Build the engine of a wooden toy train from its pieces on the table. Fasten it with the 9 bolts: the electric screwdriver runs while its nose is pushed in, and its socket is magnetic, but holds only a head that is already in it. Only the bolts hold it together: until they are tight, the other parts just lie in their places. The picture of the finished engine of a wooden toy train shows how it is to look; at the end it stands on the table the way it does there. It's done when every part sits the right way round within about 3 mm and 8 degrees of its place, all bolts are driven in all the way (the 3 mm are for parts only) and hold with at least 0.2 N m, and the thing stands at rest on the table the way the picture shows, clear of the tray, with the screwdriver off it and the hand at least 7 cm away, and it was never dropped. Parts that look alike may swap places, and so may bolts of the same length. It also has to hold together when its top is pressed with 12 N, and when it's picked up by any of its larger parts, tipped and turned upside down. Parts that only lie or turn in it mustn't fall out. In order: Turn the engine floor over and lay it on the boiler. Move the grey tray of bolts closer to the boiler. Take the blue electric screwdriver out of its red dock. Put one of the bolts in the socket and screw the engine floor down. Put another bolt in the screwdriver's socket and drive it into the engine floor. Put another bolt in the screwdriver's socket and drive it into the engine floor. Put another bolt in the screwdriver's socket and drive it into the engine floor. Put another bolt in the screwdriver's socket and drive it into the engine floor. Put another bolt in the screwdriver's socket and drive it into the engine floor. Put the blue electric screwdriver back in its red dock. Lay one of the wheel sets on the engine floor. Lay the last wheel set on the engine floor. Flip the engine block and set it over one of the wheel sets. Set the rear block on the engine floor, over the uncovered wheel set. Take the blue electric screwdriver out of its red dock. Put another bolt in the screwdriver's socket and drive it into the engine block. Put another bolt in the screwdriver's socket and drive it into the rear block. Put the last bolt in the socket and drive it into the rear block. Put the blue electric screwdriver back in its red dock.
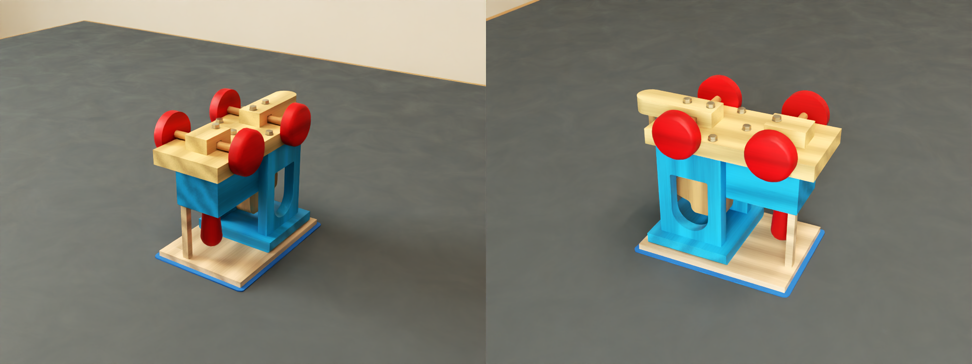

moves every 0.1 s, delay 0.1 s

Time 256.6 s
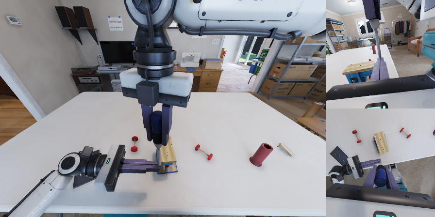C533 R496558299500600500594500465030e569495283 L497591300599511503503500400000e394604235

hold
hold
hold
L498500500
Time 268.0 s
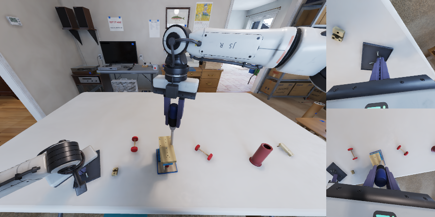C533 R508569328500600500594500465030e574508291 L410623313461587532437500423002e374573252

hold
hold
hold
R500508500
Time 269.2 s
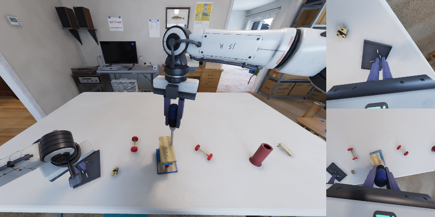C533 R508570328499600500594500466030e574508291 L410619313477596518437500423011e372569251

R500507500 L498496502484500479500
R500508500 L498496503487500483500
L497495504491500489496
L497496503495500494500
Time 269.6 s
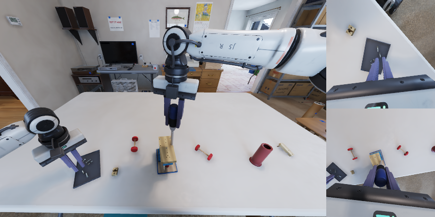C533 R508570328500600500594500465030e574508291 L409617314498600502437501423014e371566251

L498499503
L499500502
hold
hold
hold
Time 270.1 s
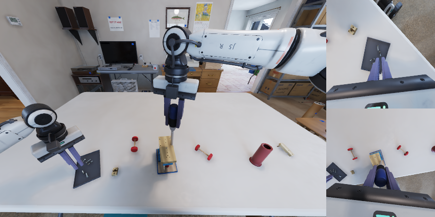C533 R508570328499600500594500465030e574508291 L409617315500600501437501423009e371566252

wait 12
L500501500
L501502500
L502504499e499497499
L504508497
L504510496
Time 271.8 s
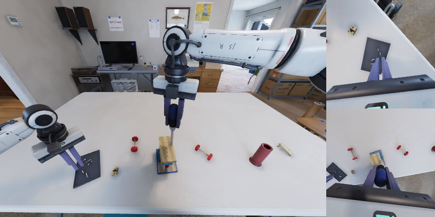C533 R508570328500600500594500465030e574509291 L409618314500600501437501423009e371566251

L504511497
L504510498
L503509499
L501508500
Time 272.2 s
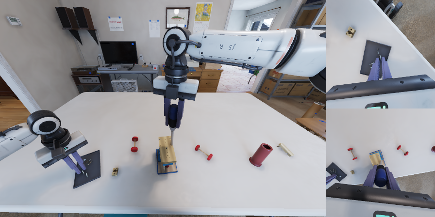C533 R508570328499600500594500465030e574509291 L411623313500600501437501423009e371567250

L500507500
L499505500
hold
hold
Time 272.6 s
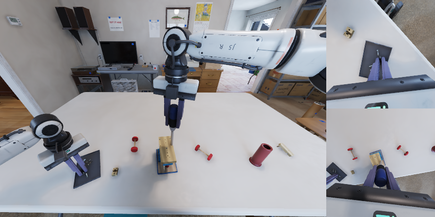C533 R508570328499600500594500465030e574509291 L411625313500600501437501423009e371568250

L499501501499500500491
hold
L500501501
hold
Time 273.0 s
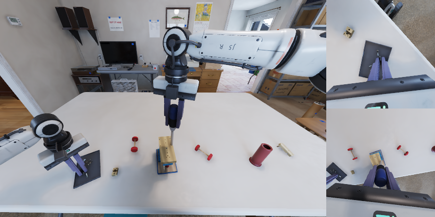C533 R508570328499600500594500465030e574509291 L411625313500600500437500423002e371568250

hold
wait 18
L500499500
L500496500
L502488502500499499500
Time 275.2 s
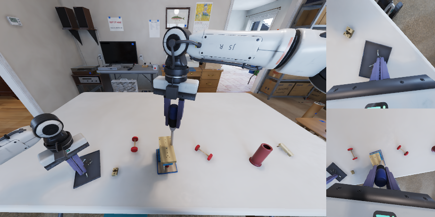C533 R508570328499600500594500465030e574509291 L411624312500600500437500423002e371568250

L505480503
L512472504500497496500
L521467506500494492500e501490510
L527463508500491488500
